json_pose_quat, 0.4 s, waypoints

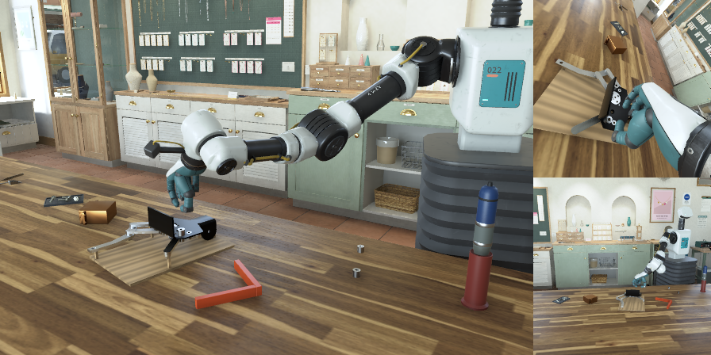R 407 -681 114, 0 0 -100, -64 -76 0, 15, tips 17 26 106, 17 68 108, 7 44 74, -10 40 66, -21 39 59. Base. Camera 1310 -188 474, -92 -29 -27, -30 95 0
{"arm": {"position": [0.407, -0.681, 0.114], "rotation": [0.000, 0.939, -0.343, -0.002], "gripper": 0.015, "thumb": [0.017, 0.026, 0.106], "index": [0.017, 0.068, 0.108], "middle": [0.007, 0.044, 0.074], "ring": [-0.010, 0.040, 0.066], "little": [-0.021, 0.039, 0.059]}, "base": [0.000, 0.000, 0.000]}

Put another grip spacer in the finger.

{"arm": {"position": [0.407, -0.681, 0.121]}}
